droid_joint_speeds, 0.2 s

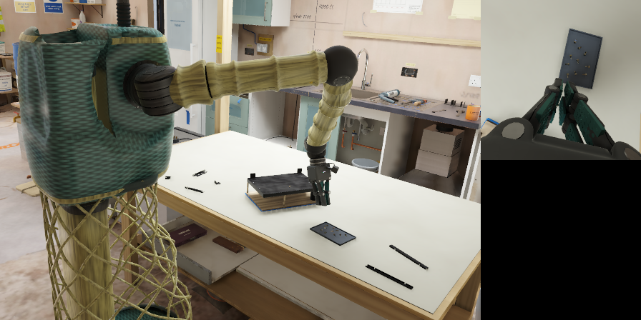R joints 106 35 36 102 85 60 -26, 713 -313 90, 1 -31 -95, -100 -1 0, 7. Torso joints 772. Base. Camera -456 -1370 800, 55 76 -34, 82 -57 4

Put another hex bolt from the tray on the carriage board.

[-0.08, -0.10, 0.31, -0.17, 0.41, -0.09, 0.12, 0.94, 0.000, 0.000, 0.000, 0.00]
